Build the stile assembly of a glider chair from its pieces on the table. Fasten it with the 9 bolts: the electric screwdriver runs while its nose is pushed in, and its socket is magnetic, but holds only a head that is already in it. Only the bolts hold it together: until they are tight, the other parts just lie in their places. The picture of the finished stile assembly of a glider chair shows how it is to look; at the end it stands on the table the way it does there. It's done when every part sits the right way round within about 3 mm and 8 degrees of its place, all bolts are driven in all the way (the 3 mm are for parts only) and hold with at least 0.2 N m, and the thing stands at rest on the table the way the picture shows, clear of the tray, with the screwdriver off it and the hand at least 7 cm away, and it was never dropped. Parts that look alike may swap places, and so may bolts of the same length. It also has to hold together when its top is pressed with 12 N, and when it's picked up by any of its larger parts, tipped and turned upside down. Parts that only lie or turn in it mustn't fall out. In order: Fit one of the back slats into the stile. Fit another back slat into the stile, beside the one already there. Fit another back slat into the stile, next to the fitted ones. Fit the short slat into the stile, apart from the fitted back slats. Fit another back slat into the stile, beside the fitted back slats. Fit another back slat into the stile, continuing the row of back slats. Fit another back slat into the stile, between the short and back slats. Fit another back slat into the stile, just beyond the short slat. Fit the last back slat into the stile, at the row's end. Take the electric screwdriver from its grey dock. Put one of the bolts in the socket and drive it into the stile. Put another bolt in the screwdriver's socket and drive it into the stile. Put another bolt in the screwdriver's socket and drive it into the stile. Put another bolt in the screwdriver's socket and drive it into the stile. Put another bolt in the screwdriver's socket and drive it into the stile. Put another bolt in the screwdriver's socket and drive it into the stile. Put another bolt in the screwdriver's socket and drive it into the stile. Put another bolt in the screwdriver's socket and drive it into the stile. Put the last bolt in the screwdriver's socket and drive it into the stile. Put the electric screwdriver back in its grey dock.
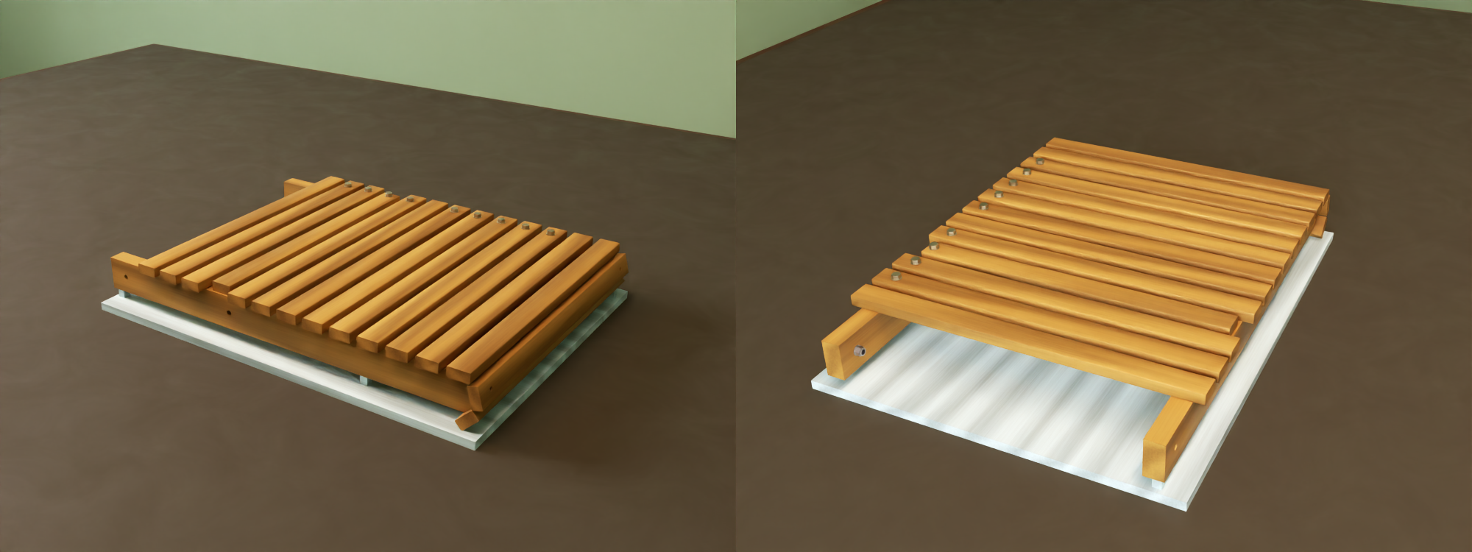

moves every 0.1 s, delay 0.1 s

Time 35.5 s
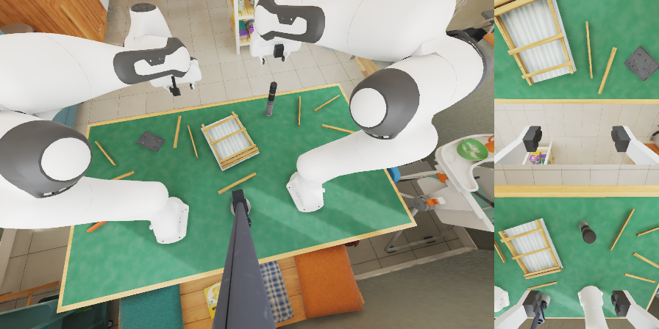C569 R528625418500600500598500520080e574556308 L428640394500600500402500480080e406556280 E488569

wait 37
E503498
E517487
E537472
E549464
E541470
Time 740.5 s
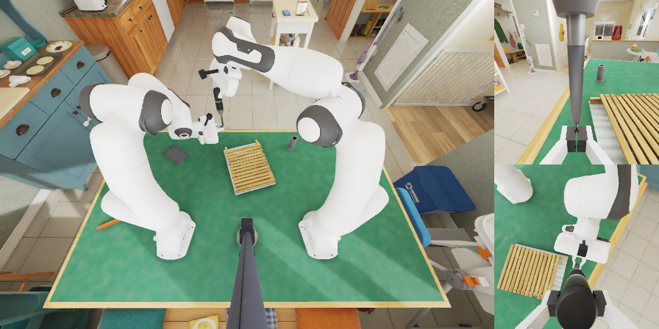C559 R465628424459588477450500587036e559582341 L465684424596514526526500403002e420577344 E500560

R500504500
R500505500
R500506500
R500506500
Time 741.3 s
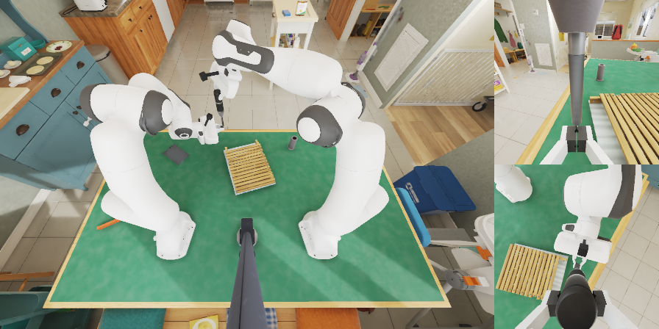C559 R465630424459588476450500587036e559582341 L465684424596514525526500403001e420578344 E500560

hold
hold
R500503500
R500502500
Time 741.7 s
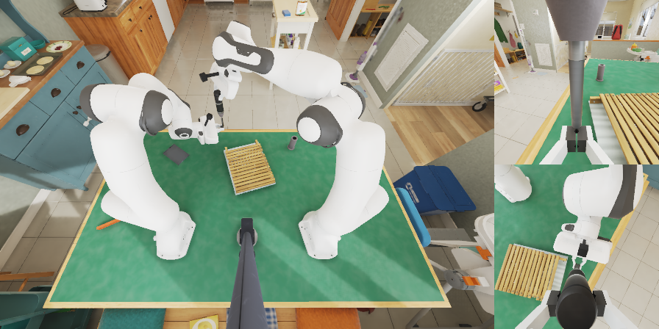C559 R465631424459588476450500587036e559582341 L465684424596514525526500403002e420578344 E500560

R500500500
R500499499
hold
R499501500
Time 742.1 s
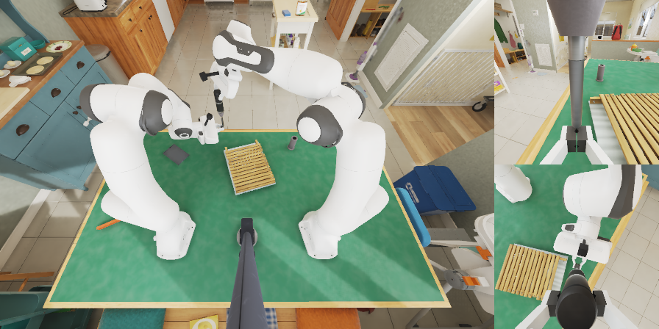C559 R465630424459588477450500587036e560582341 L465684424596514525526500403001e420578344 E500560

R500501500
hold
hold
hold
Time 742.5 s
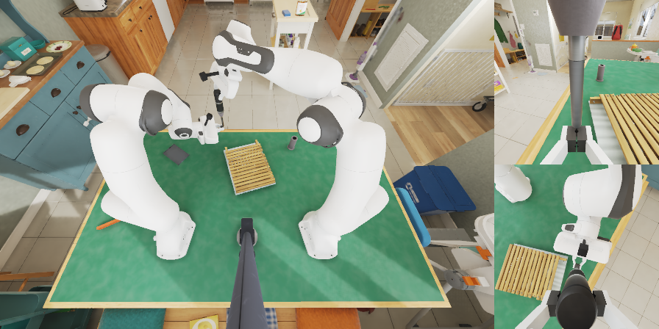C559 R465630424459588477450500587036e560582341 L465684424596514526526500403001e420578344 E500560

hold
L500500500500500500514
L500500500500500500511
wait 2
R499496500
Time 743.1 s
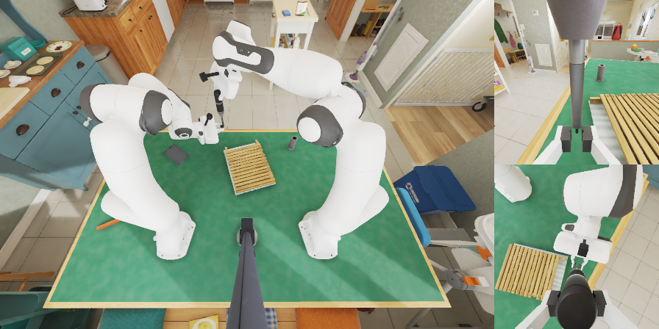C559 R465631424459588477450500587036e560582341 L465684424596514525526500403012e420578344 E500560

R499492500
R500488500
R501486501
R501485501
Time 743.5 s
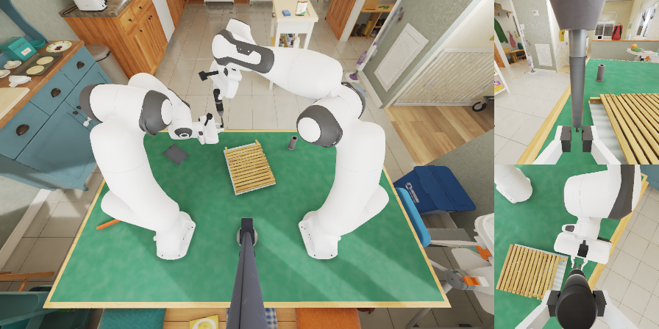C559 R464629424459588477450500587036e559582341 L465684424596514525526500403012e420578344 E500560

R500486501
R500488500
hold
hold
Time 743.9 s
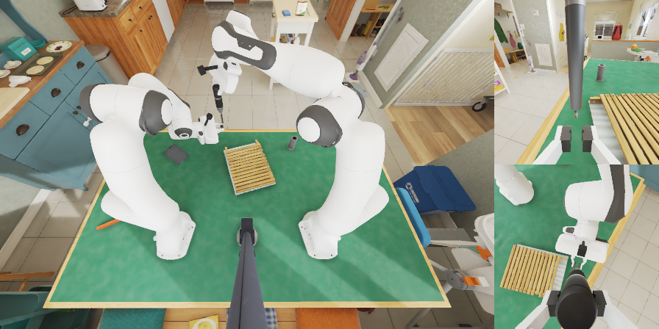C559 R465623424459588477450500587036e559582341 L465684424596514525526500403012e420578344 E500560

hold
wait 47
R501498499 L498499500
R503498498 L495499499
R507498494 L490497498
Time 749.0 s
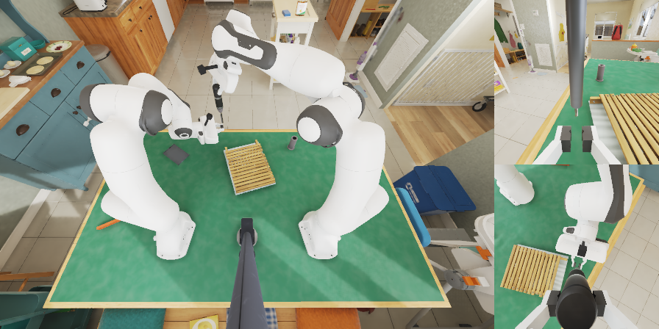C559 R465623424459588477450500587036e559582341 L465684424596514525526500403012e420578344 E500560

R514501488 L483494495501500503500
R522504480 L476488493502501507540
R531509473 L471483491503502512540
R536511468 L468478489504503516540
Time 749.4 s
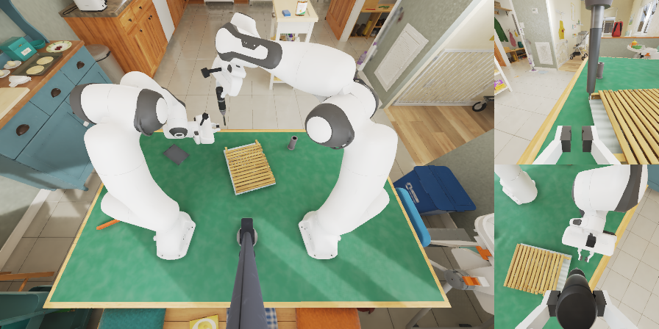C559 R469624420458588477450499587036e564575335 L460682423595517526526502403012e418574340 E500560

R538513466 L466474487505504521540
R539512465 L465472487506505524540
R539511464 L464473487506506525535
R539511464 L463476487505507525500
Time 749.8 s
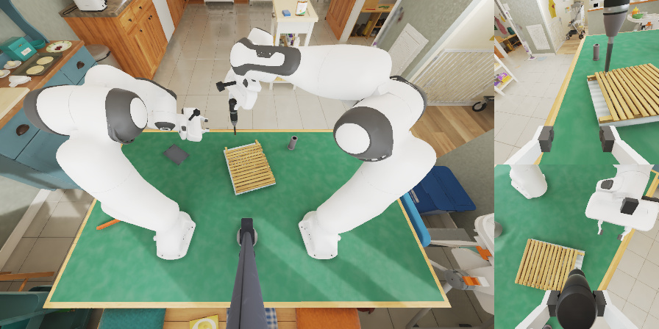C559 R486630404458588477451499587036e574564318 L444671417588542523518516403059e412564323 E500560

R539511463 L463479487505508525500
R539511464 L463483487504509525500
R538511464 L462487487503509525500
R538513464 L462490487503510524500
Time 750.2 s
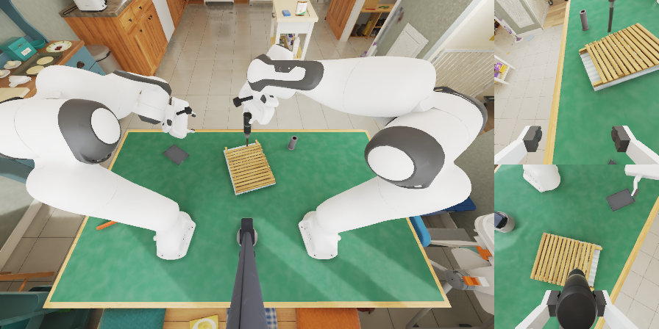C559 R502635389458588478451499587036e583559300 L428662411571568518499526403080e407559306 E500560

R538513464e521499462 L463495487502511524500
R538513465 L463499486501512524500
R537513465 L462503486500512524500
R533514469500499498500 L461505486499512523500
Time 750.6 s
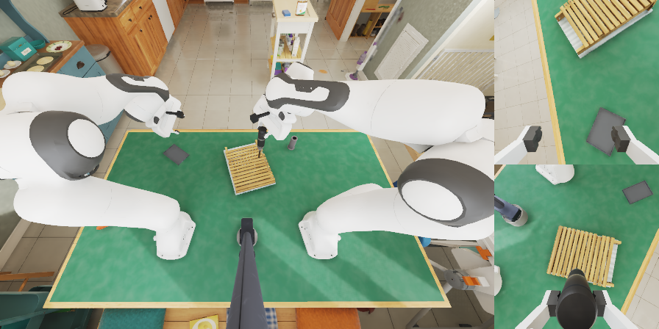C559 R517641375458588477451499587036e591558283 L414660406549586512478526406080e405558296 E500560

R527516475 L462509486498512523500
R519516482 L464510488498512522500
R511515490 L469511489498511520500
R505512496 L475510490497509516500
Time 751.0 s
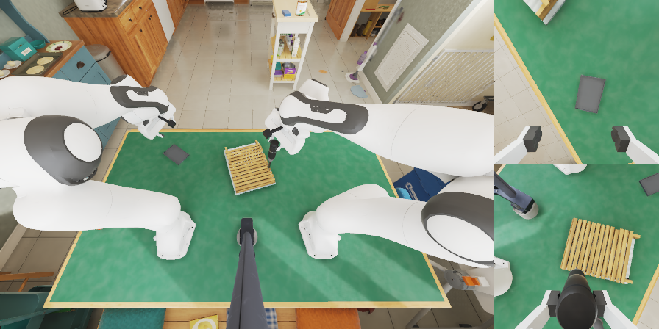C559 R531649362459589478450499587036e597561271 L396663400517598504453512413080e405558293 E500560

R501508499 L482508493498506511500
R500504500 L489505497499504507500
hold
L500500499
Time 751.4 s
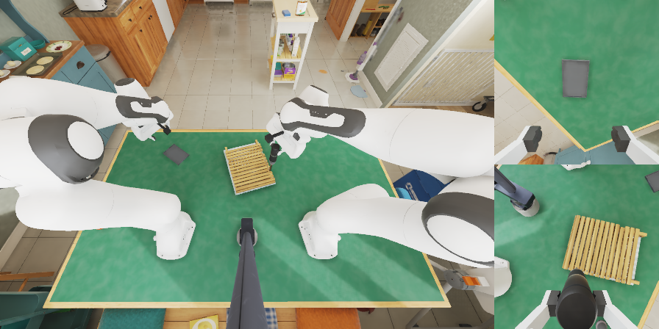C559 R532653361460589477450500587036e597561272 L388666397500600500443500418080e405558294 E500560

hold
L500500500
hold
hold
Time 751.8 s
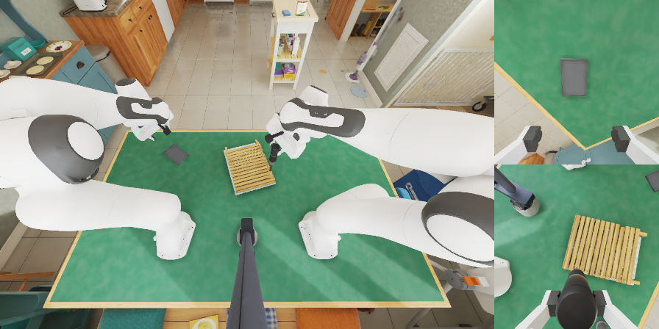C559 R532653361460589477450500587036e597561272 L388666397499600500443500418080e406558293 E500560

hold
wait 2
R501500501
R501502501
R501503501
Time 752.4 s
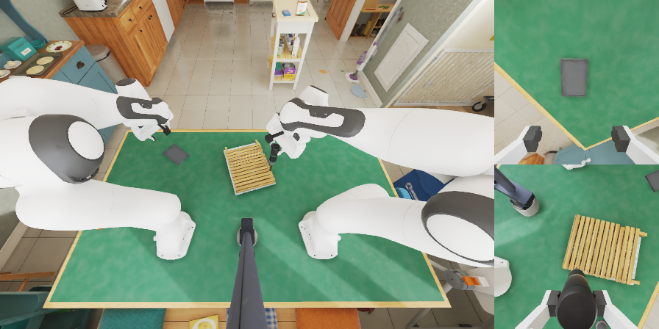C559 R532654361460589477450500587036e597561272 L388666397499600500443500418080e406558294 E500560

R500504500
R500503501
R500503501
R501502501
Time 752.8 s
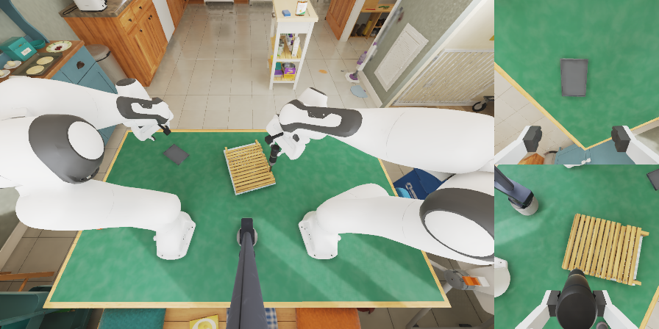C559 R532655362460589477450500587036e596560273 L388666397499600500443500418080e406558294 E500560

R501502500
R500502500
R500502500
R500502500
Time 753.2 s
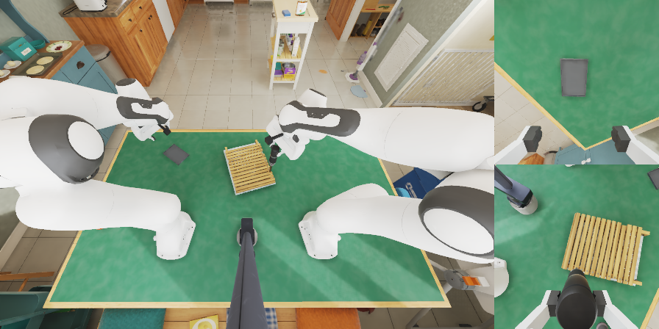C559 R532657362460589477450500587036e596560274 L388666397499600500443500418080e406558294 E500560

hold
R500502499
R500502499
hold
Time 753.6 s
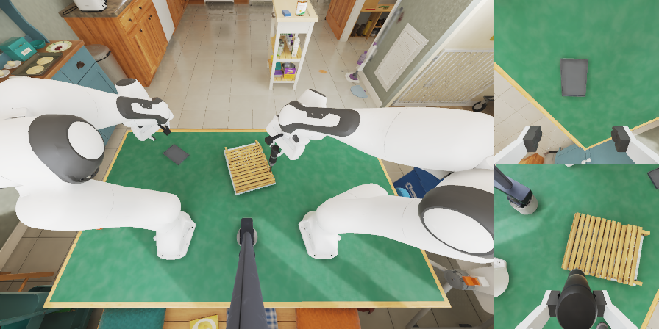C559 R532657362460589477450500587036e596560274 L388666397499600500443500418080e406558294 E500560

hold
hold
R500501500
R500499500
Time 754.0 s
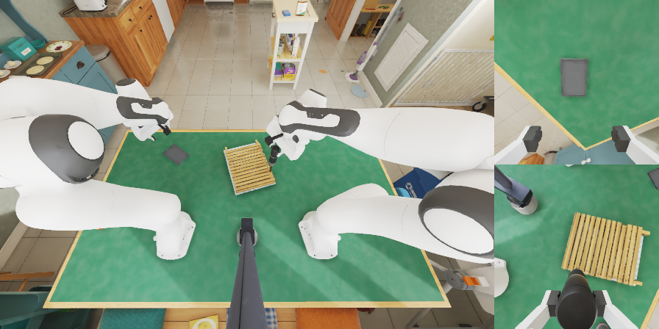C559 R532657362460589477450500587036e596560274 L388666397499600500443500418080e406558294 E500560

R500497499
R500494499
R500491500
R500491500
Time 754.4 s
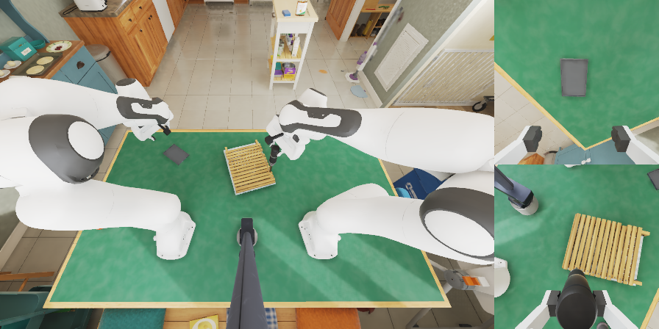C559 R532655361460589477450500587036e596560273 L388666397499600500443500418080e406558294 E500560

R500493500500500501500
R499495500
hold
R500499500
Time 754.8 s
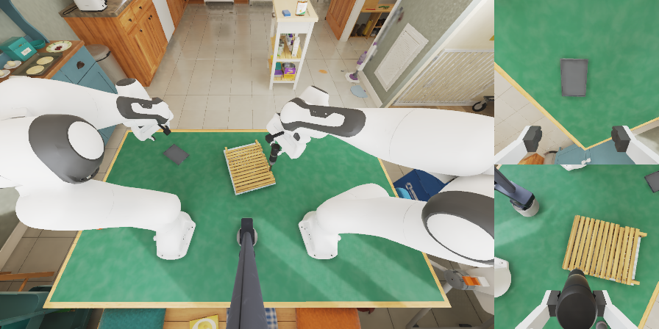C559 R532653361459588477450499587036e597561272 L388666397499600500443500418080e406558294 E500560

hold
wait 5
R501500500
R501501500
R501503501
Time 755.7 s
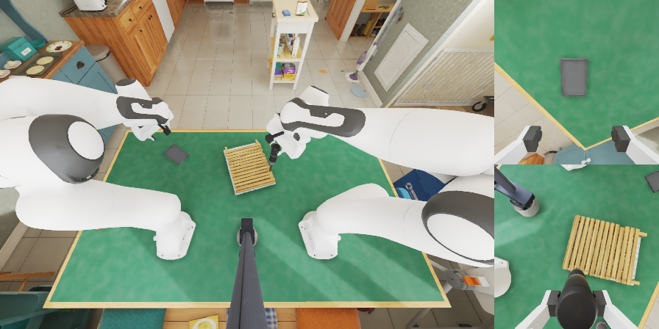C559 R532654361459588477450499587036e597561272 L388666397499600500443500418080e406558294 E500560

R501503501
R501503501
R501503500
R501503500
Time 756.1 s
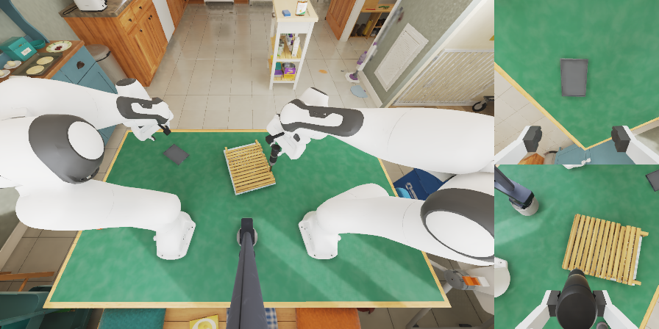C559 R532655362459588477450499587036e597560273 L388666397499600500443500418080e406558294 E500560

R501502500
R500502500
R500502500
R500502500
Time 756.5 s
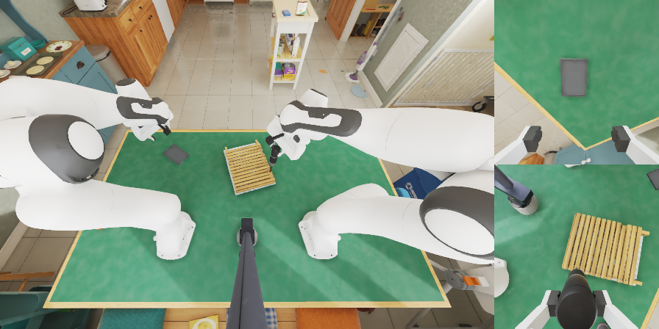C559 R533657362459588477450499587036e596560274 L388666397499600500443500418080e406558294 E500560

hold
R500500500
hold
hold
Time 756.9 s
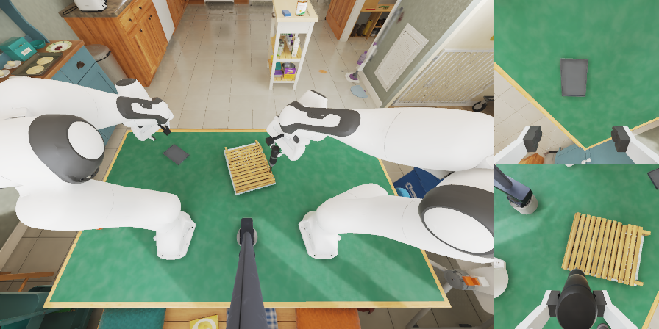C559 R533658362459588477450499587036e596560274 L388666397499600500443500418080e406558294 E500560

hold
hold
hold
R500500500
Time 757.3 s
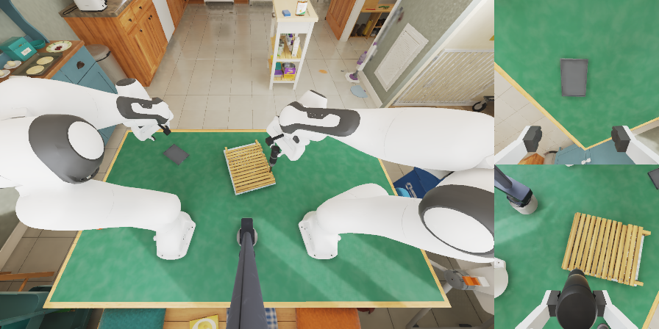C559 R533658361459588477450499587036e596560274 L388666397499600500443500418080e406558294 E500560

hold
R500501501
R499501501
hold
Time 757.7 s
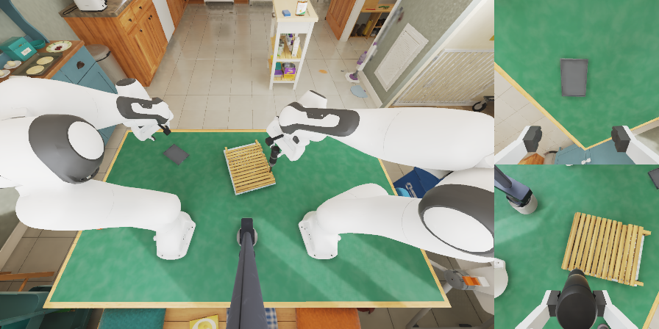C559 R532658362459588477450499587036e596560275 L388666397499600500443500418080e406558294 E500560

R499499501
R501500501
hold
R502500500
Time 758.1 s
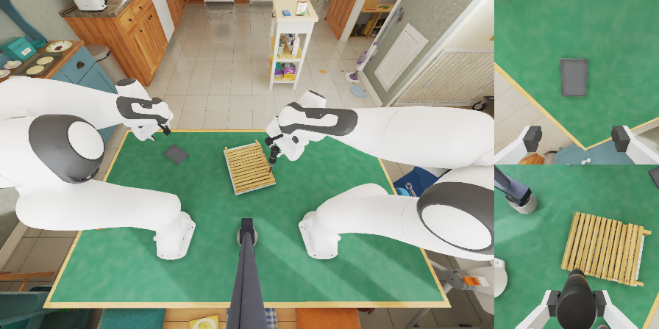C559 R532659362459588477450500587036e596560275 L388666397499600500443500418080e406558294 E500560

hold
hold
R499501499
hold
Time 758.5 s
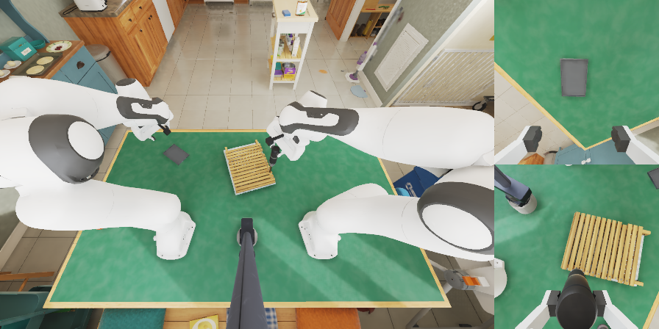C559 R533659362459588477450499587036e596560275 L388666397499600500443500418080e406558294 E500560

R499501499
hold
R501501499
hold
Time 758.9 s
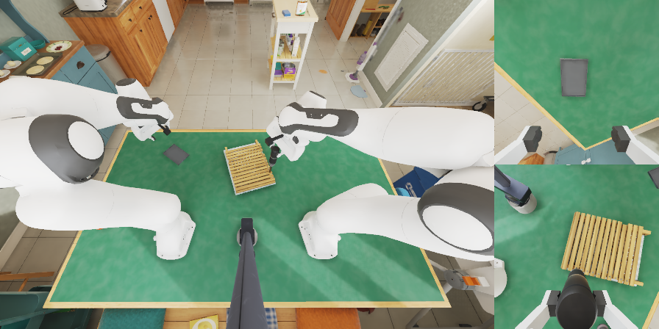C559 R532659362459588477450499587036e596560275 L388666397499600500443500418080e406558294 E500560

R502500500
R500500500
R499501499
hold
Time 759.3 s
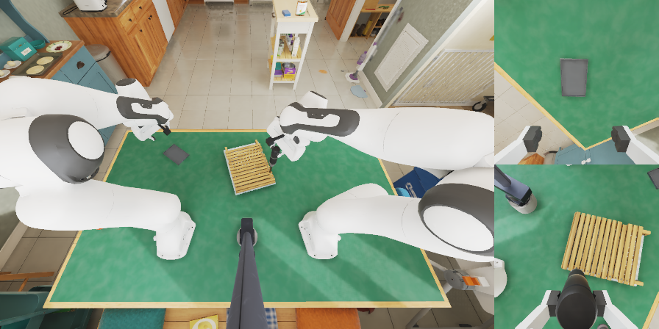C559 R533659362459588477450499587036e596560275 L388666397499600500443500418080e406558294 E500560

hold
hold
R501501499
hold
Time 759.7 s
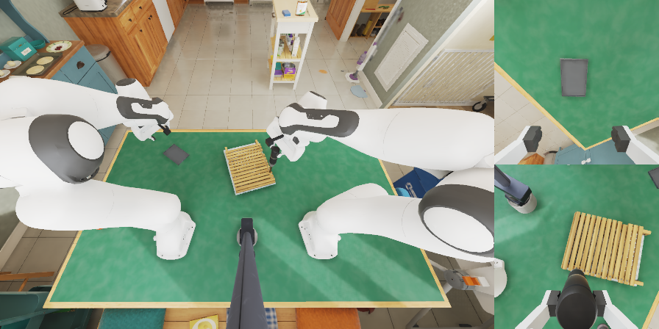C559 R533659361459589478450499587036e596560274 L388666397499600500443500418080e406558294 E500560

R501500500
R500500500
R499500499
hold
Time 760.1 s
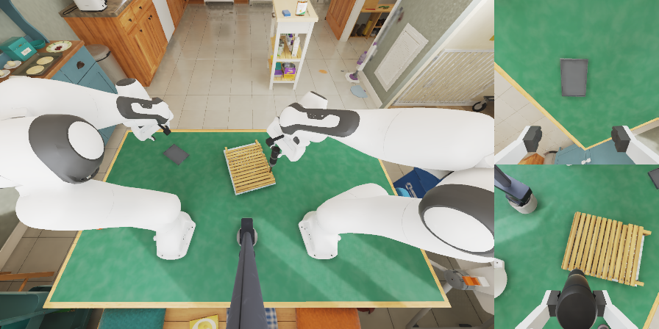C559 R533659361459588477450499587036e596560274 L388666397499600500443500418080e406558294 E500560

R499500499
R499500501
hold
R500500501
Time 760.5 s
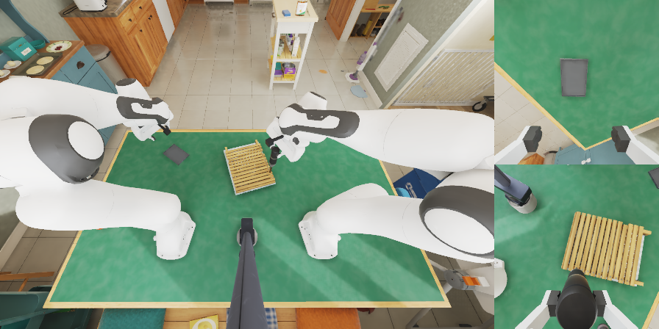C559 R532659361459589478450499587036e596560274 L388666397499600500443500418080e406558294 E500560

R501500501
hold
hold
R500501500
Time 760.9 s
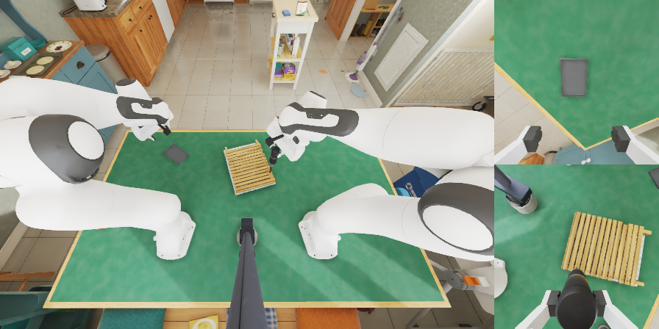C559 R533659362459588477450500587036e596560275 L388666397499600500443500418080e406558294 E500560

hold
hold
hold
hold
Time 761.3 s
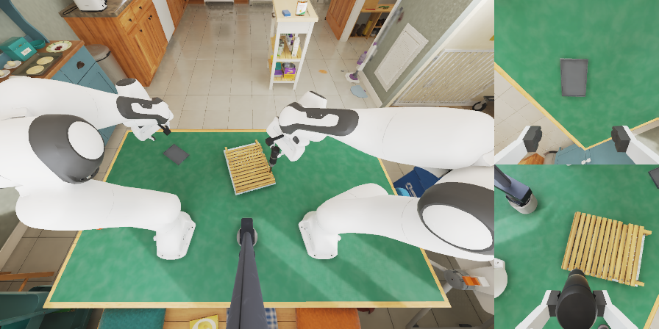C559 R533659362459588477450500587036e596560275 L388666397499600500443500418080e406558294 E500560

hold
R500503500
R500504500
R500504500
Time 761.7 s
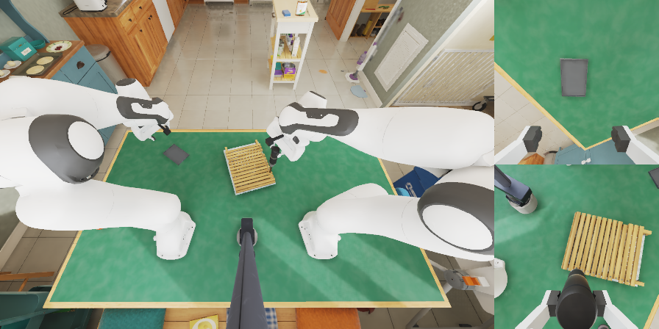C559 R533659362459588477450500587036e596560275 L388666397499600500443500418080e406558294 E500560

hold
R500504499
R500504499
R499504500
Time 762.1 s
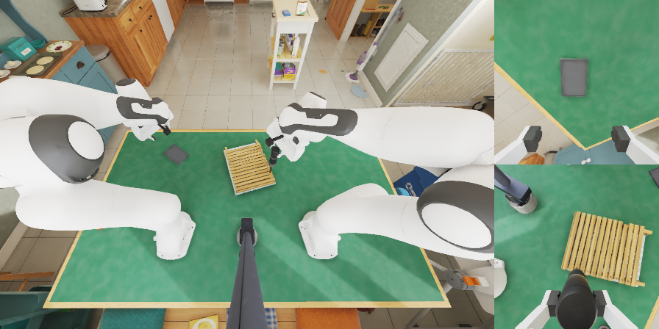C559 R533660362459588477450500587036e596560276 L388666397499600500443500418080e406558294 E500560

R499505500
hold
hold
R500504499
